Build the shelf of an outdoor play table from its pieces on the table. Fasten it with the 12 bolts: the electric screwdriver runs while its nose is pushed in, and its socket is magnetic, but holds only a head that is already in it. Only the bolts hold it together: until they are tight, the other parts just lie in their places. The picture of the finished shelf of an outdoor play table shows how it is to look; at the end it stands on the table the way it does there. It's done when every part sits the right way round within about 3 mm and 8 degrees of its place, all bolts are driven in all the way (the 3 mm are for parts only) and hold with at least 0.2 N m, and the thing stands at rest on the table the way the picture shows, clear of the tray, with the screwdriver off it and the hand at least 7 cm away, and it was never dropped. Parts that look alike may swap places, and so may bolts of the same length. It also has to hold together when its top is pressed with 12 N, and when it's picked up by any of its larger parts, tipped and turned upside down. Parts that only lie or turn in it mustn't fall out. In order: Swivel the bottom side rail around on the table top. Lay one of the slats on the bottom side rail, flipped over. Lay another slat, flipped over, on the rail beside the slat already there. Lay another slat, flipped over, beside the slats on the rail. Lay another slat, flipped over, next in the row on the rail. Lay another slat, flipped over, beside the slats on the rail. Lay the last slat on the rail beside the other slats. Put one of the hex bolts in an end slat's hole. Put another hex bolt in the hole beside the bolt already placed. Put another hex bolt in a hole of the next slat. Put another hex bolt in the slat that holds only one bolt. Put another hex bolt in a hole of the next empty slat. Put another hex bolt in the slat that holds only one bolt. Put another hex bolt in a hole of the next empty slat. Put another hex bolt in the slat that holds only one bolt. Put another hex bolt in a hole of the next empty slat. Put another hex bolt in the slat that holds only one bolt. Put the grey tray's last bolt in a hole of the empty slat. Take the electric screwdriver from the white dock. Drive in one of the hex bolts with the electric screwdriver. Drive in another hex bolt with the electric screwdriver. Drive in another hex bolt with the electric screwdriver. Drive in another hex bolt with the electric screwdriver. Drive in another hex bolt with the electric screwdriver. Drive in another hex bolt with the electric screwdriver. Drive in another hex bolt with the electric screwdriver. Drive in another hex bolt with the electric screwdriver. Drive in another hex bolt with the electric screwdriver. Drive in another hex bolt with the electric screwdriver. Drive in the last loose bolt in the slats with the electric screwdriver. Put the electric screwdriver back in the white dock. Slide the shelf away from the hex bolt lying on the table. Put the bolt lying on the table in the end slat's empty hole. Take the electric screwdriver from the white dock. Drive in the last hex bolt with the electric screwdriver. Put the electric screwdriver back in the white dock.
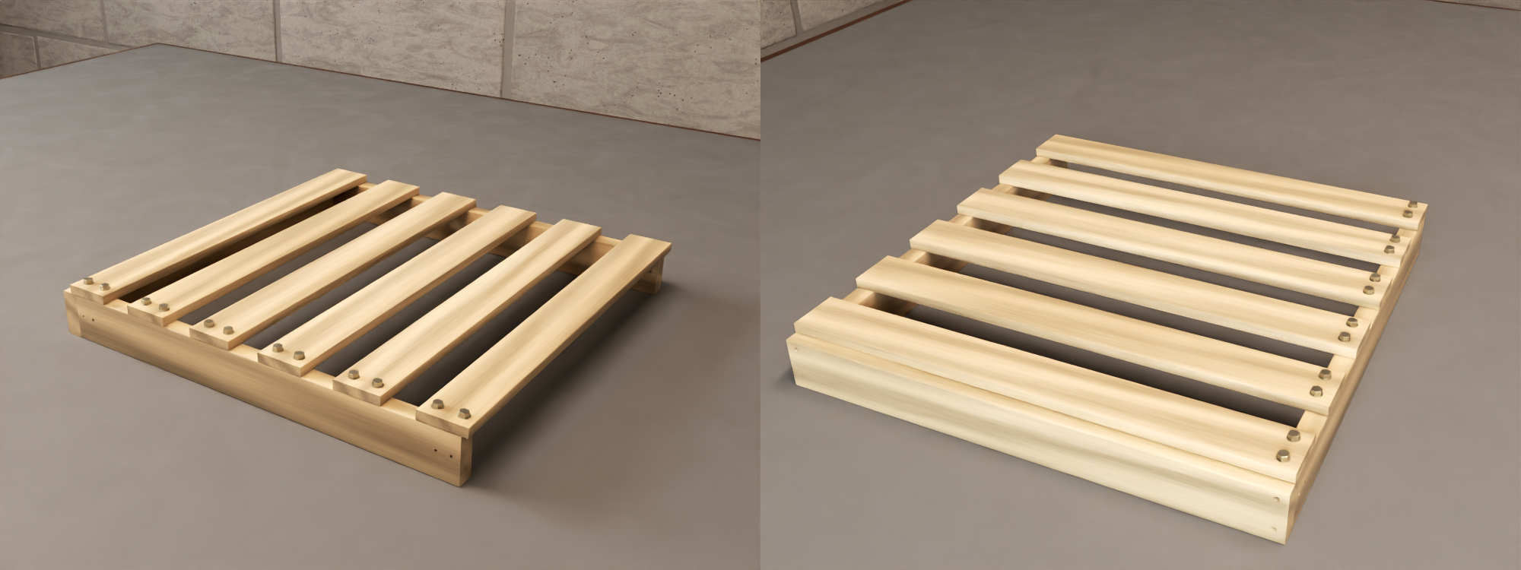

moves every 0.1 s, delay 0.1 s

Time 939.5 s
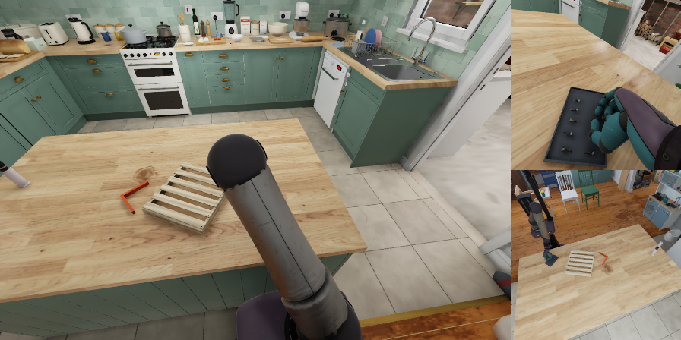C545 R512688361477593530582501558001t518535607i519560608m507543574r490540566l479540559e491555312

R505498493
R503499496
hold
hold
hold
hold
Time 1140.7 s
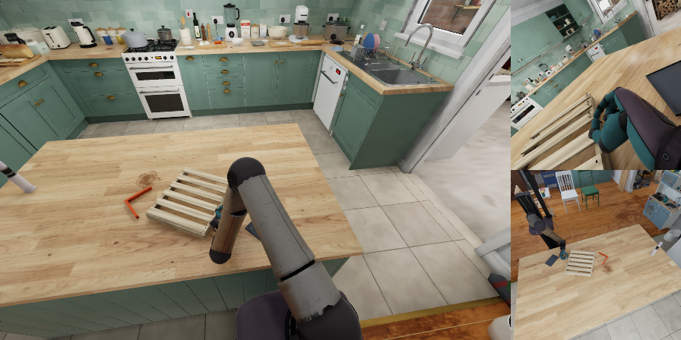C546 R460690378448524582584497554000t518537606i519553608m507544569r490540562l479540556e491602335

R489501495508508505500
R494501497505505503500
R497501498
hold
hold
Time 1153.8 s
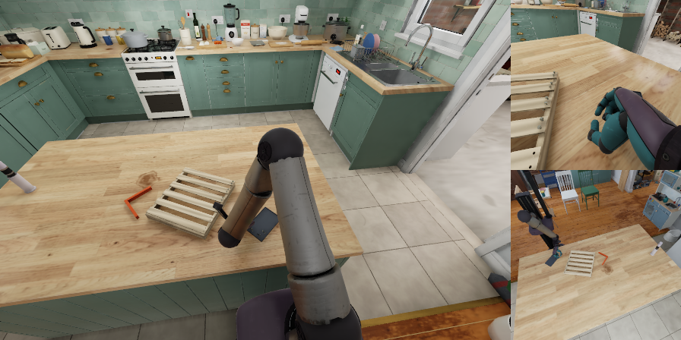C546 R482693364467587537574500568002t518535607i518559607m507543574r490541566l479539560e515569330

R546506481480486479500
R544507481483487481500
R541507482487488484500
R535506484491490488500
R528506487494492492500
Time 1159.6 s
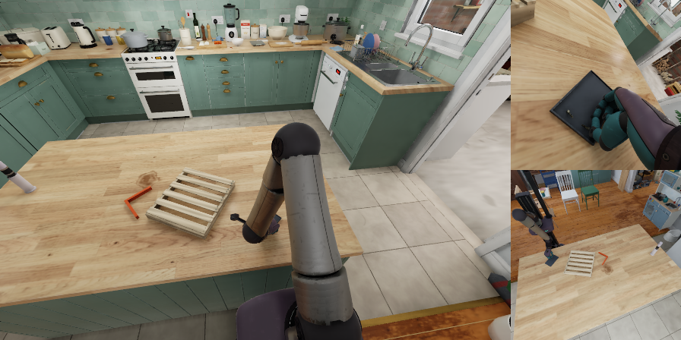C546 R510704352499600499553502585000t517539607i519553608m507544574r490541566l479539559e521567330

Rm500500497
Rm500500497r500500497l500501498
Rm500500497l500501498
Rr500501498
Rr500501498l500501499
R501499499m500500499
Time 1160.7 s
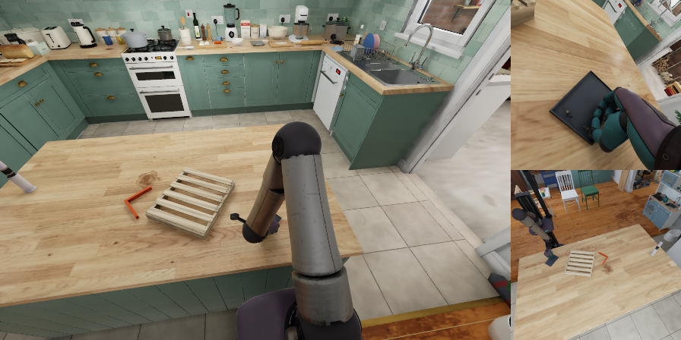C546 R510702352499600499553502585000t517539606i519552608m507544567r490541560l479540554e522565328

hold
hold
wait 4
R501499500
R501498501500501500500
R502495506500502500500
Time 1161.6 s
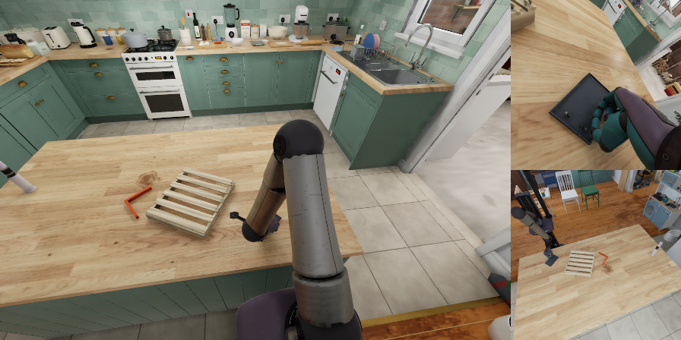C546 R510701352499600499553502585000t517539606i519552608m507544567r490541560l479540554e522564327

R503493515500505500500
R504493526500509500500
R505494538501512499500
R506496547501515499500
R508498554502517499500
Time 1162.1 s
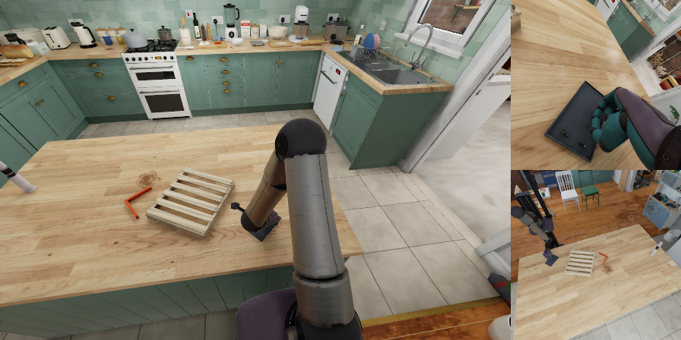C546 R511698363499600499563501578000t517539606i519552608m507544567r490541560l479540554e523564328

R509500557502518499500
R509502557502518499500
R508504554501517498500
R507505548501515499500
R506506541501513499500
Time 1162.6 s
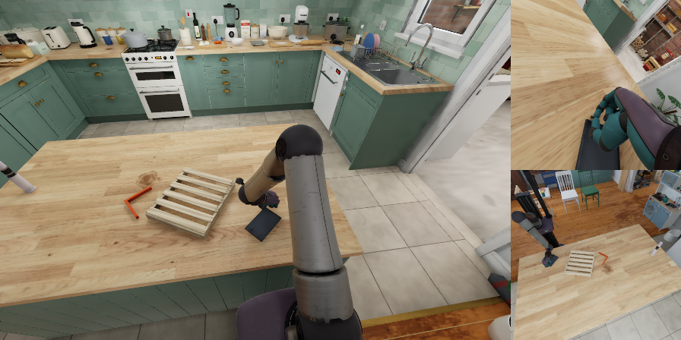C546 R514699385501600501580498560000t517539606i519552608m507544567r490541560l479540554e524571333

R504506532501510499500
R503507523501508499500
R502508514
R501508507501503500500
R500507503
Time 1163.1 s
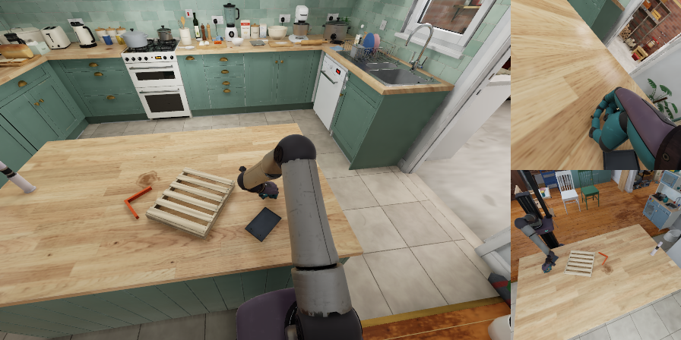C546 R516703399503600502588497547000t517539606i519552608m507544567r490541560l479540554e524582340

R500506501
hold
hold
R501500499
Ri500499499
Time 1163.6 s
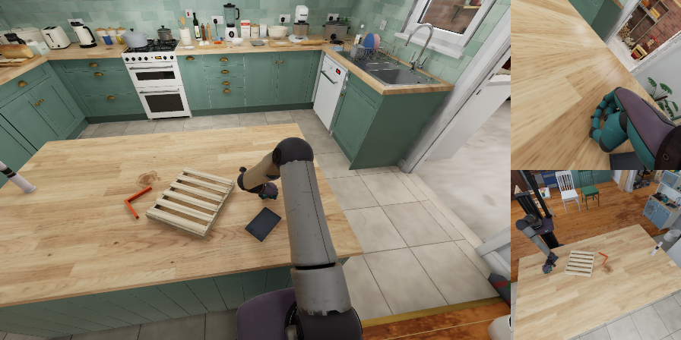C546 R516704400503600502589496546000t517539606i519552608m507544567r490541560l479540554e524584340

Rt500501500i500499500
R501500499t500498500i500502500
Rt500496500i500504500
Rt500494501i499505500
Rt500498500i499506500m500500503r500500502l500500502
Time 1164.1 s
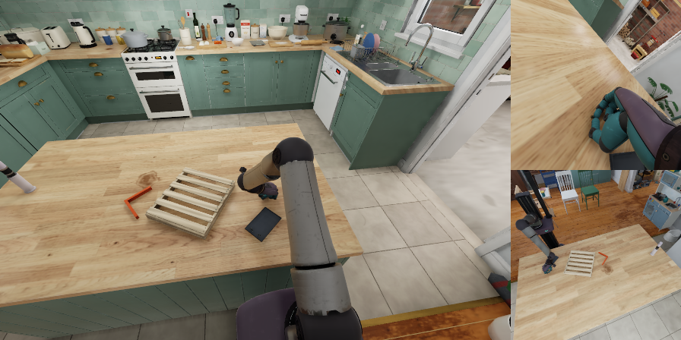C546 R516705400503600502589496546000t517536606i519555608m507544567r490541560l479540554e524584340

Rm500500505r500498503l500499504
Ri500502500m500500505r500498503l500499504
Rm500500502r500499503
R501498499m499500502r500501503l500500502
R501496499r500500502
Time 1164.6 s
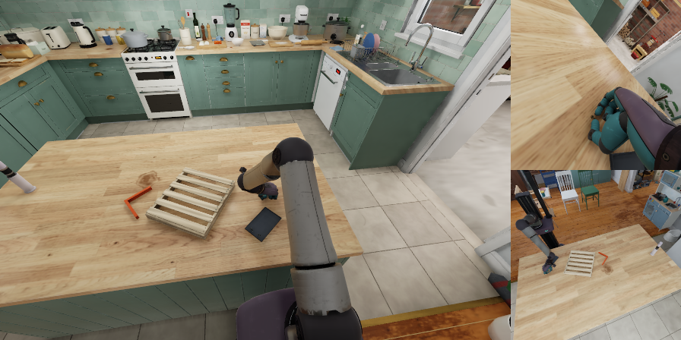C546 R516705400503600502589496546001t517535606i518559608m507543572r490540564l479539558e524584340

R501494499503501501500r500500502
R501493498506502503500m500500501
R502494496510503505500
R502495495513503506500
R503498494515504507500
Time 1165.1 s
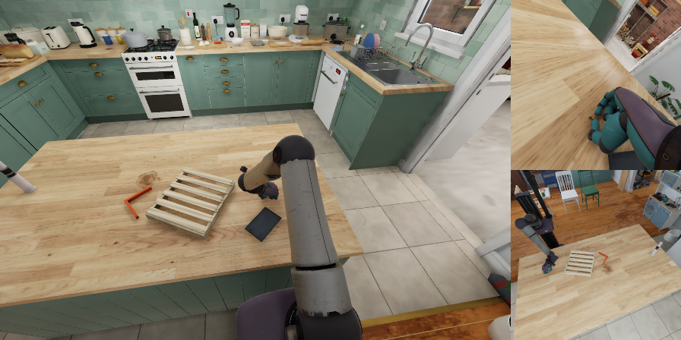C546 R516703400500600508590496544001t517535606i518559608m506543574r490540566l478539559e524581339

R502498494516504507500
R503500493515505507500
R502499494513504507500
R502499496510503505500
R502499497507502503500
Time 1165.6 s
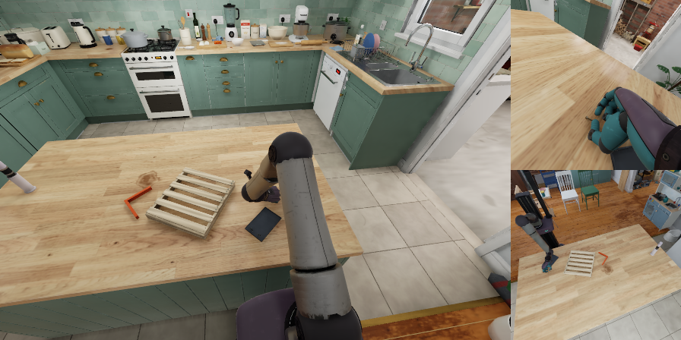C546 R516702398491595530593496538001t517535606i518559608m506543574r490540566l479539559e521577336

hold
hold
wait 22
R500500500
R500500502500501501500
R498500504
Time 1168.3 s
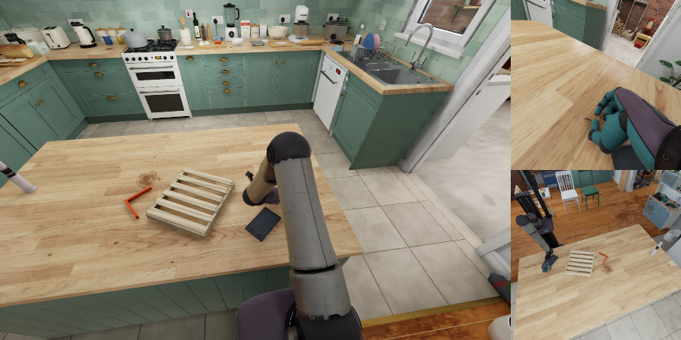C546 R517702398490593536593497536001t517535606i518559608m506543574r490540566l479539559e520577336

R497500508500503500500
R496501509500503500500
R496503510500504500500
R497504508
R498505505500502500500
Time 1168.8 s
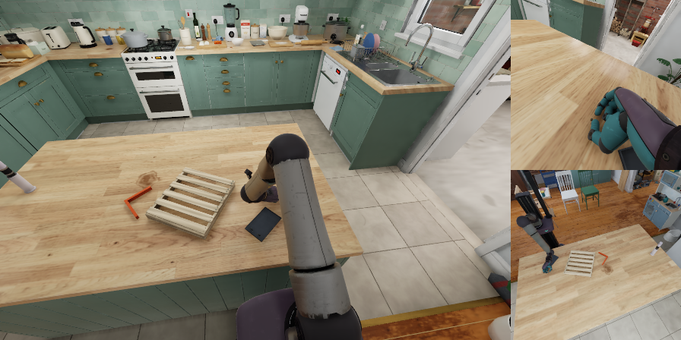C546 R515703402491593537595497532001t517535606i518559608m506543574r490540566l479539559e519580338

R500504501
R501502500
R501501499
hold
hold
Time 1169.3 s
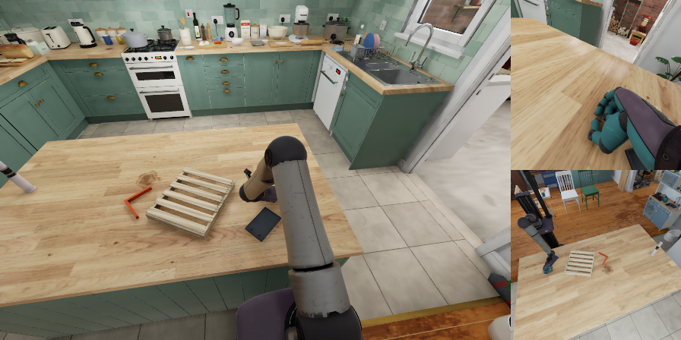C546 R515705403491593536595497531001t517535606i518559608m506543574r490540566l479539559e519582338

R501500499
hold
hold
hold
hold
Rt500499500
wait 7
R501500500
hold
hold
hold
hold
hold
Rt501501500
hold
Rt500505500i500495500
hold
Ri500495500
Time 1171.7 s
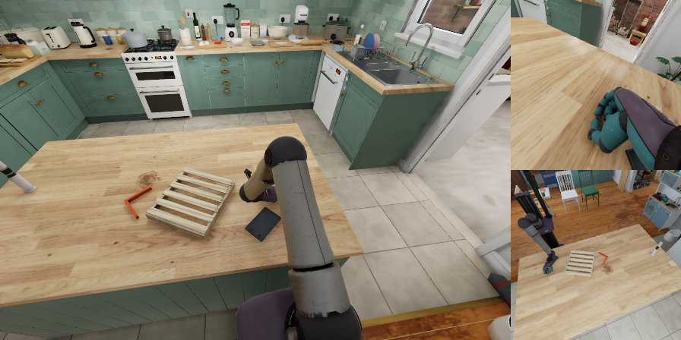C546 R515705403491593536595497531000t518537606i518557608m506543574r490540566l479539559e519582339

Rt500499500i501495499
Rt500498499i500498498m500500499r500500499
Ri500499499m500500498r500501498l500500498
Rt500502499i500499499m500500497r500500497
Rt500502500i500498500r500501498
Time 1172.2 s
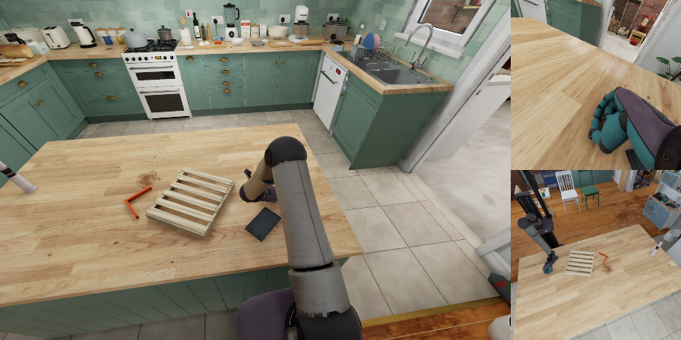C546 R515705403491593536595497531000t518537606i519554607m506543573r490540565l478539558e519582339

Rm500500498r500500498l501500499
hold
Rl500500499
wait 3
R501499499m500500499
R501497499
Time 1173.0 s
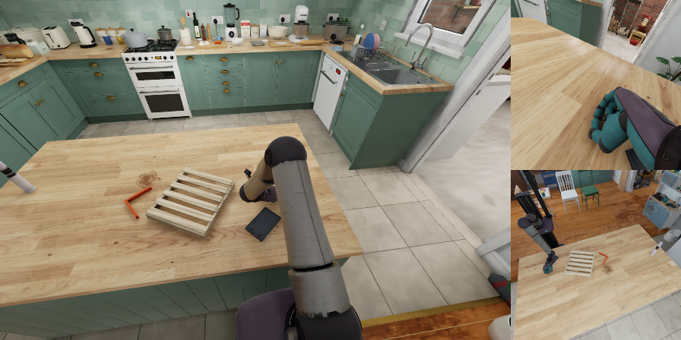C546 R515705403491593536595497531000t518537606i519553608m506543570r490540562l478539556e519582339

R501495499
R500492499
R500490499i500498499
R500491499
hold
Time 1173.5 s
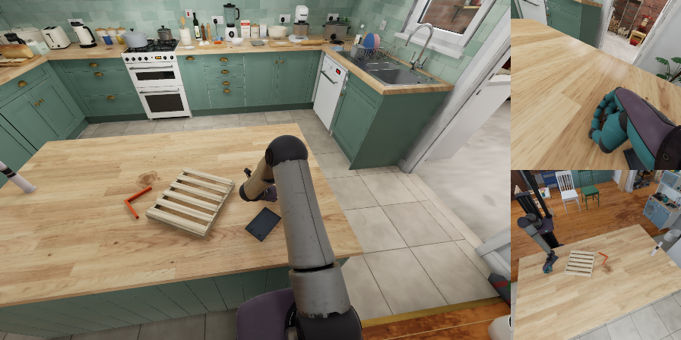C546 R515703403491593536595497531000t518537606i519553608m506543569r490540562l478539556e519580338

hold
hold
hold
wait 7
R501498500
R500497499
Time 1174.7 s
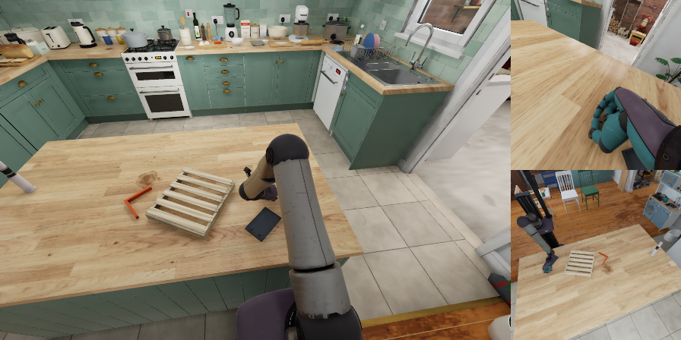C546 R515702403491593536595497531000t518537606i519553608m506543569r490540562l478539556e519579337

R498497497
R492495492502499501500
R484493486503498501500
R473490479506498502500
R463489473508497503500
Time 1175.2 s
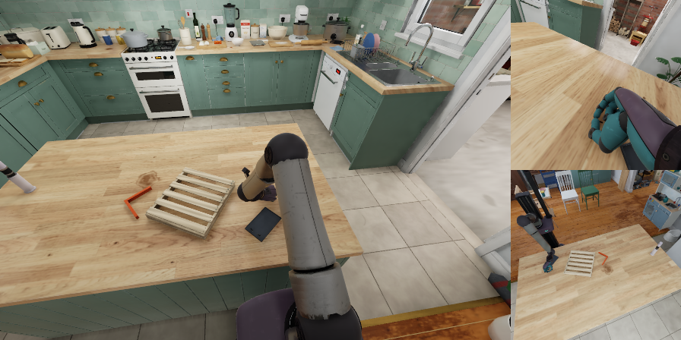C546 R512700401490592538595497531000t518537606i519553608m506543569r490540562l478539556e518578336

R457490468512496505500
R455490465515496506500
R454491464518496507500
R454491463520496508500
R454492463522496509500
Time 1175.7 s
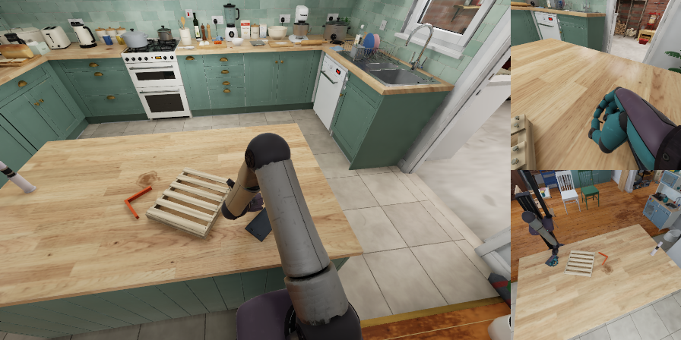C546 R493695388482583554593497536000t518537606i519553608m506543569r490540562l478539556e506574330

R455493463524496511500
R454494465527496512500
R454495468528496513500
R454496474528496513500
R457497480526496513500
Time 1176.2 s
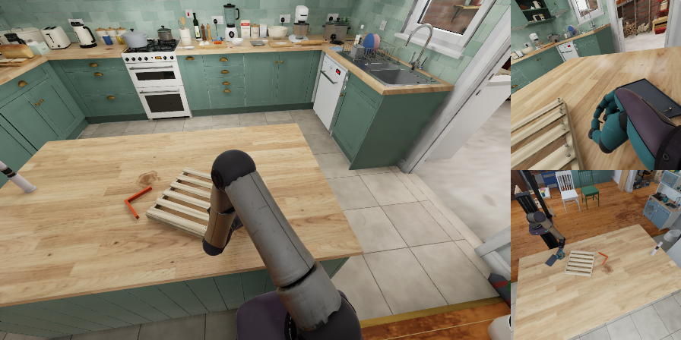C546 R472691374467554578591497540000t518537606i519553608m506543569r490540562l478539556e486583325

R463498485523496511500
R470499489519497509500
R478500492515498507500
R485500495511499506500
R491501497507499504500
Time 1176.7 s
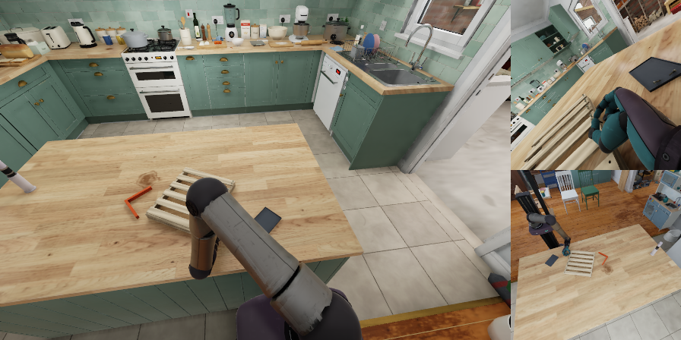C546 R455690368457520588590497544000t518537606i519553608m506543569r490540562l478539556e472598319

R495501498
R498500499502499501500
R500500499
hold
hold
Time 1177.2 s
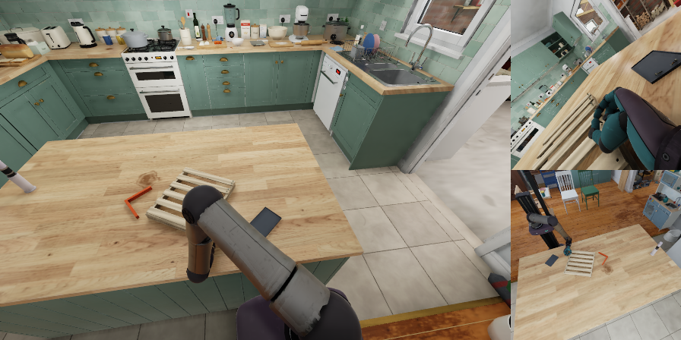C546 R452690367456512589589498545000t518537606i519553608m506543569r490540562l478539556e469603318

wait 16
R500499500
R499499501
R499500502
R499501503
hold
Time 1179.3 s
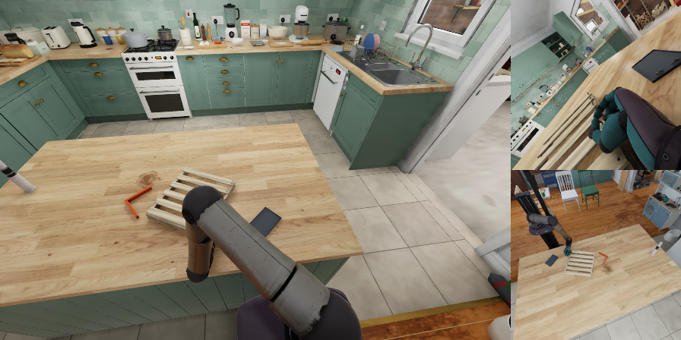C546 R452690368455512589589497545000t518537606i519553608m506543569r490540562l478539556e469603318

R500500501
R500500500
hold
hold
R501499500
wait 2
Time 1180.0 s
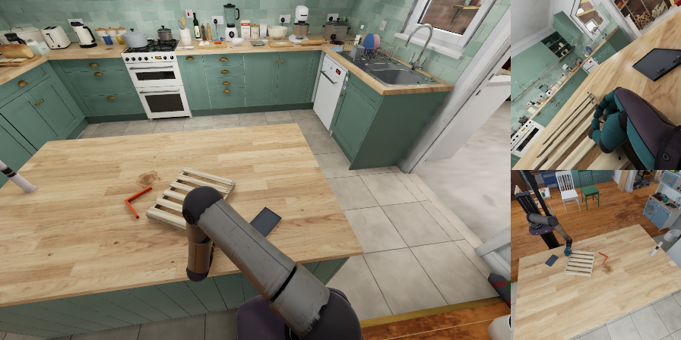C546 R451691369455512589589497545000t518537606i519553608m506543569r490540562l478539556e469603318

R501499499500501500500
hold
R501500500
hold
R501501500
hold
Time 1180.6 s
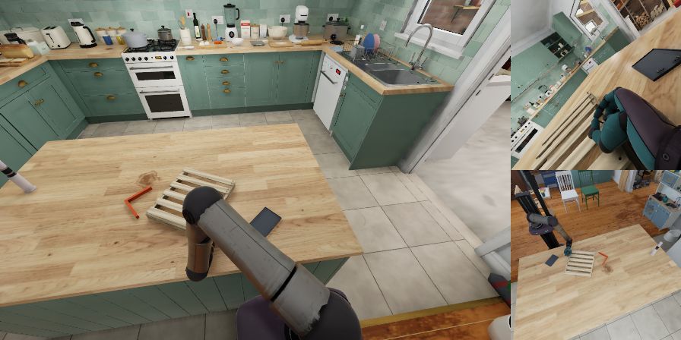C546 R451691369456512589590497544000t518537606i519553608m506543569r490540562l478539556e469604318

R502500498
R502500498
R502500497
R502500498
R502500498
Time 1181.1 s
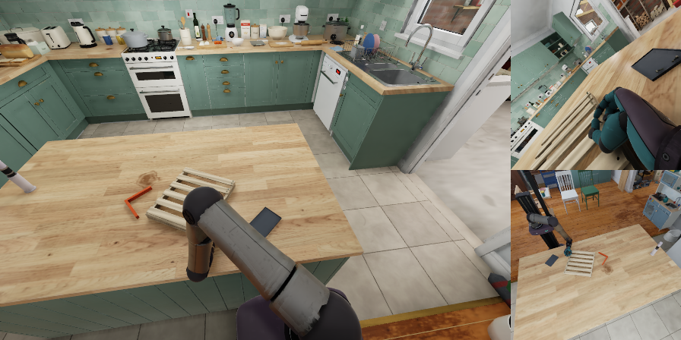C546 R452691368456512589590497544000t518537606i519553608m506543569r490540562l478539556e469604318

Rt500502499
hold
R501500499t500501500
Rt500499500i500503500m500500502r500500501l500500501
Rt500496501i499507501m500500503r500500503l500500502
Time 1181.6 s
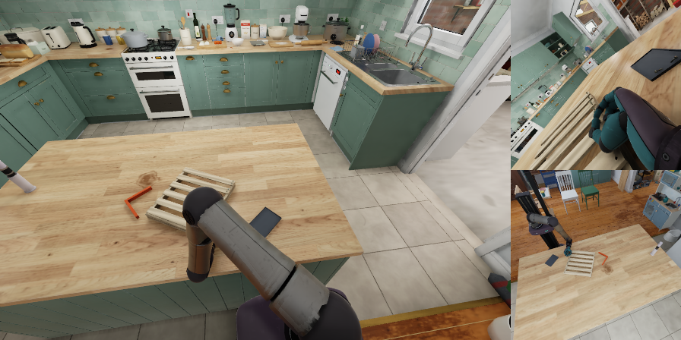C546 R452692368456512589590497544000t518539606i519552607m506543569r490540562l479539556e469604318

Ri499507501m500500504l500500502
Rr500500502l500500502
Rr500500501
hold
Rm500500501r500500501
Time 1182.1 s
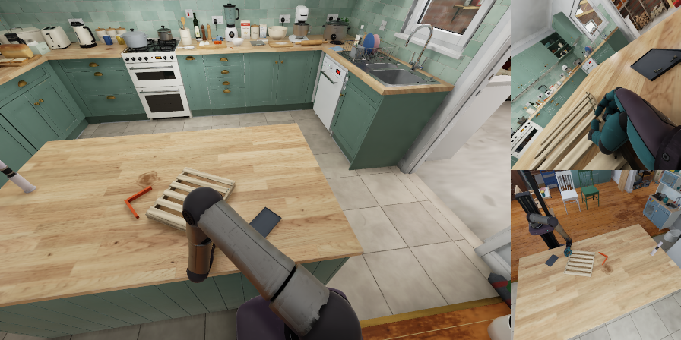C546 R452692368456512589590497544001t518535606i518559608m506543574r490540565l478539559e469604318

hold
hold
hold
hold
hold
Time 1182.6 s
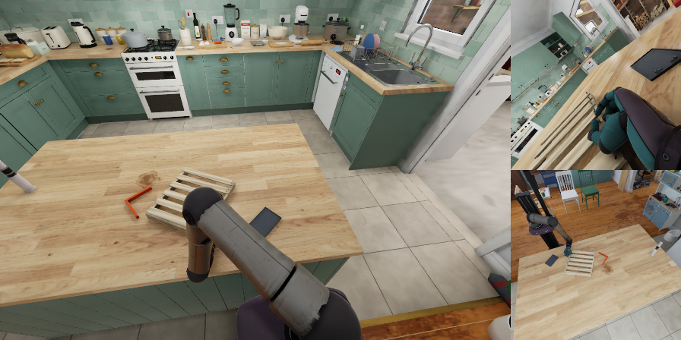C546 R452692368456512589590497544002t518534607i518559608m506543574r490540566l478539559e469604318

hold
hold
hold
hold
hold
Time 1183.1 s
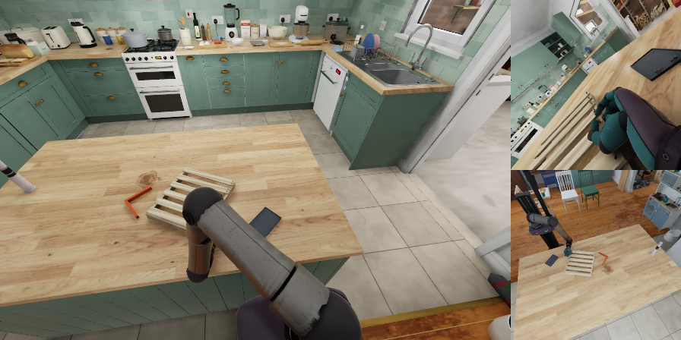C546 R452692368456512589590497544002t518534607i518559608m506543574r490540566l478539559e469604318

hold
hold
hold
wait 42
R502498499498500500500
R504497498496499498500
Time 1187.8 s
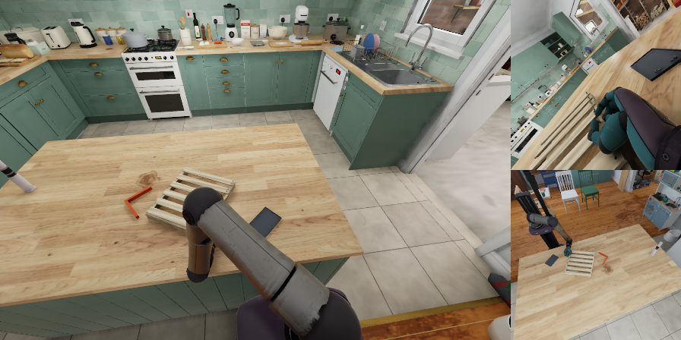C546 R452692368456512589590497544002t518534607i518559608m506543574r490540566l478539559e469604318

R509495497491499495500
R514494495485498492500
R520495494478498488500
R524496493473498485500
R527496492470497483500
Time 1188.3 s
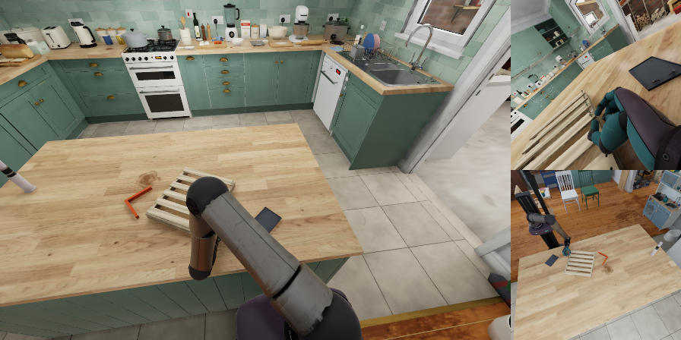C546 R457691366457535583588497547002t518534607i518559608m506543574r490540566l478539559e477590320

R529497492469497482500
R531498492469496482500
R532500492469496481500
R534502491469496481500
R536503491469496480500
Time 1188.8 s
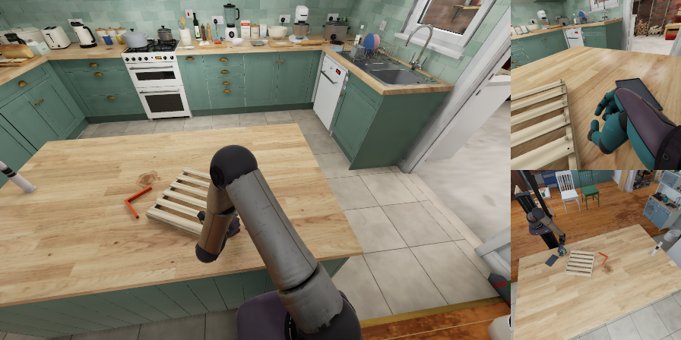C546 R469692362468575557585497552002t518534607i518559608m506543574r490540566l478539559e491573322

R539504491470495480500
R541505489472494480500
R542507488476494482500
R541508488480494485500
R535508489486495489500
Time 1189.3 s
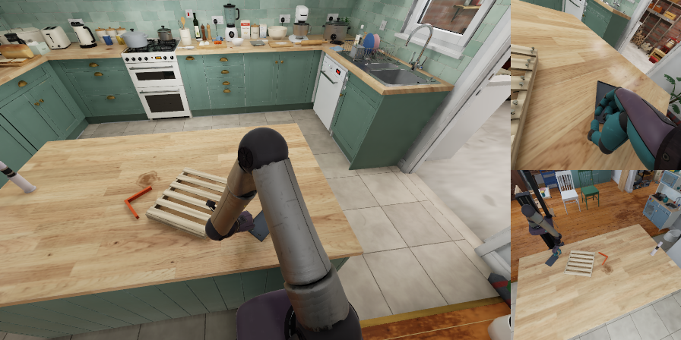C546 R489696356494599514579497561002t518534607i518559608m506543574r490540566l478539559e507565324

R528507491491496492500
R518506494495498496500
R511505497498499498500
hold
R503501499
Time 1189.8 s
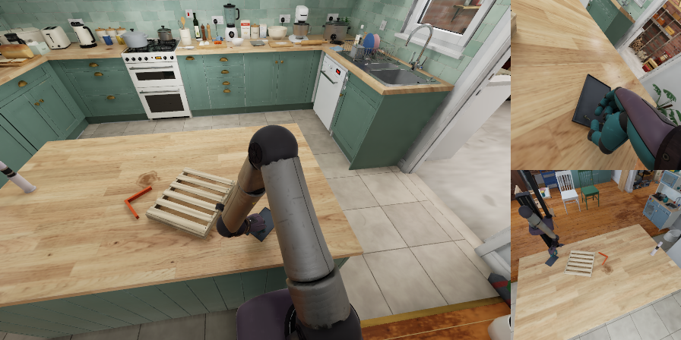C546 R499699352502600502576497565002t518534607i518559608m506543574r490540566l478539559e509566326

hold
hold
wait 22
R499500500
R498501502
R496503505500499500500
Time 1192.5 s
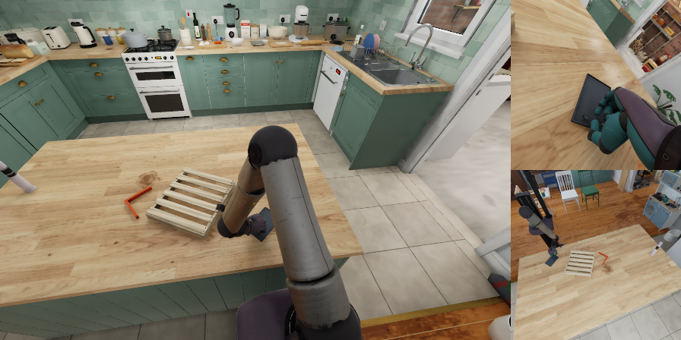C546 R499699352502600503576497565002t518534607i518559608m506543574r490540566l478539559e509566326

R496504507
R496505507
R497505506
R498505504
R500505502500503500500
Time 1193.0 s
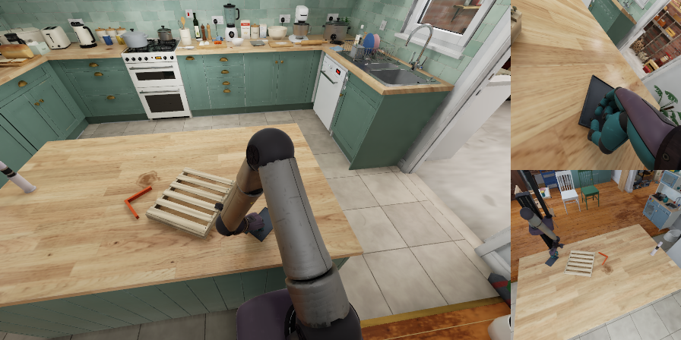C546 R497701355503600502576497565002t518534607i518559608m506543574r490540566l478539559e508569327

R501504500500507500500
R502502500500512500500
R503501500500517500500
R504500501500520500500
R504499501500522500500
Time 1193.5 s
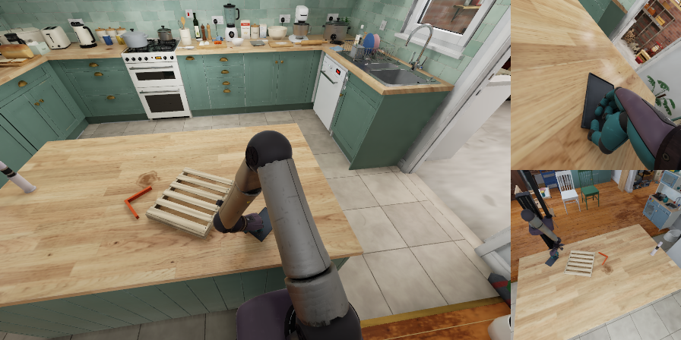C546 R497703356503600502585496553002t518534607i518559608m506543574r490540566l478539559e508571329

R504499501500522500500
R504499501500522501500
R505500501500522501500
R505500500500523500500
R505500499500523500500
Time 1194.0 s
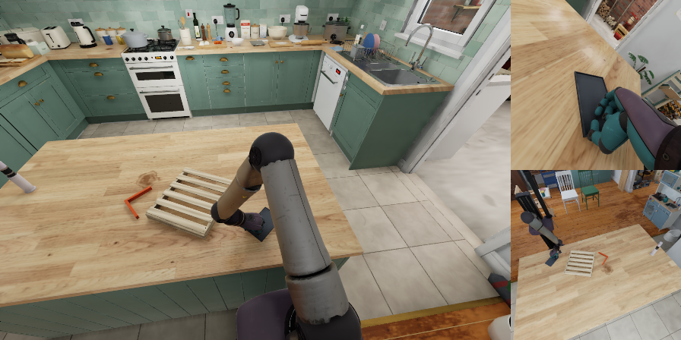C546 R499703357503600501598497517002t518534607i518559608m506543574r490540566l478539559e510575333

R504499500500522500500
R504499500500522500500
R504499499500521500500
R505500499500519500500
R504499499500515500500
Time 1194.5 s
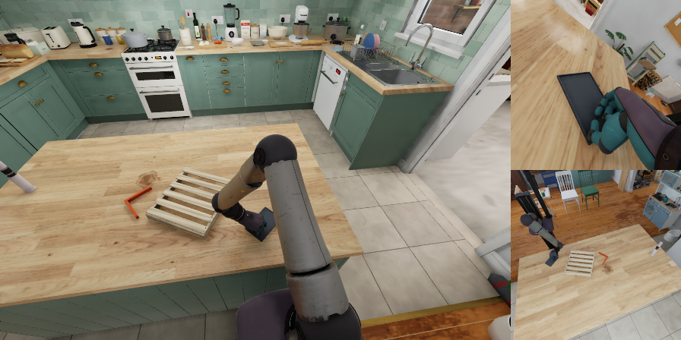C546 R500703357503600500599497484002t518534607i518559608m506543574r490540566l478539559e513578335

R503498499500511500500
R501496498
R501495498503502500500
R500495496507499499500
R499496494512497498500
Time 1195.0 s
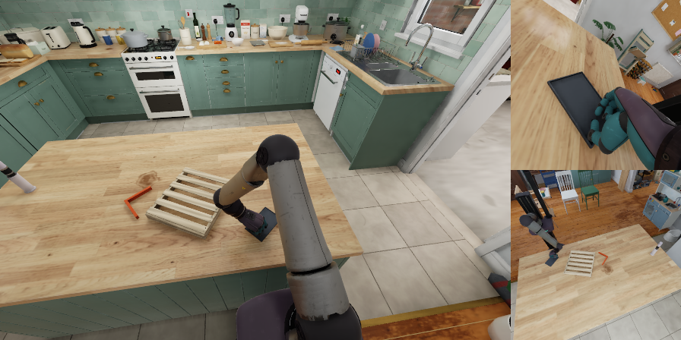C546 R501702356504600503597497475002t518534607i518559608m506543574r490540566l478539559e513578335

R498497492516496497500
R498499490518496496500
R498500490519496496500
R498500491517496496500
R499500493513497497500
